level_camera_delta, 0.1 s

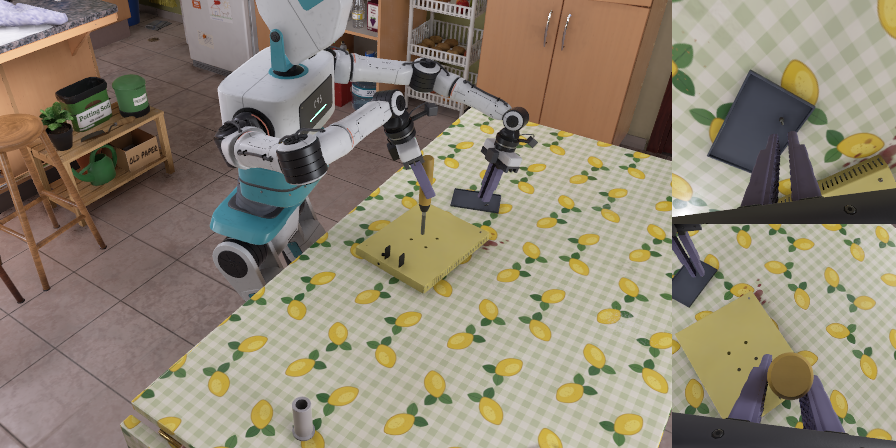R 213 881 1292, 41 91 3, 8 0 -100, 31. L 437 1109 1580, -24 97 -9, 38 1 -92, 11. Base. Camera 1153, -1 61 79, 100 2 0

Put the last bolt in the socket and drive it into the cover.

R487495489500500501469 L500516500499503500497 B500500500
